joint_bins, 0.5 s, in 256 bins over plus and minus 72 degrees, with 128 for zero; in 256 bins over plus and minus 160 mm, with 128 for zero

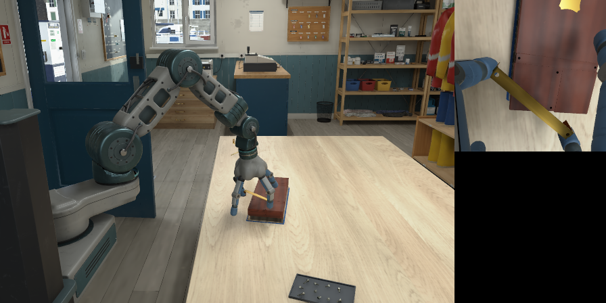R joints 37 13 39 99 -1 30 85, 496 -453 836, 15 -14 -98, -70 -72 0, 106, tips 0 -60 157, 99 0 155, 0 64 158, -100 0 155. Torso joints 589. Base. Camera -715 -453 1374, 95 7 -30, 7 -100 -1

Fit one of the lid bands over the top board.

141 119 149 87 114 151 84 144 128 128 128 127 128 128 128 128 128 129 128 129 128 128 128 128
